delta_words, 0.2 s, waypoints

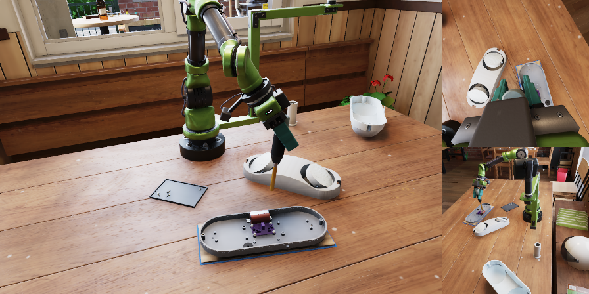R 142 331 619, 53 85 1, 6 -2 -100, 35. Camera 556, -2 49 87, 100 5 0

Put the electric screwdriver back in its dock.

R right 29 up 5 away 44 ccw 9 tipleft 3 close 35
